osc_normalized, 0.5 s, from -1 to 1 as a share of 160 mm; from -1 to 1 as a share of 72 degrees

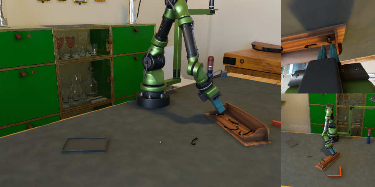R 347 58 47, 29 49 -82, -86 51 0, 14. Camera 920 -933 443, -71 65 -29, 68 74 0

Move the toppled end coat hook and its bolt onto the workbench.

[0.004, 0.004, -0.043, 0.000, 0.000, 0.002, 0.76]
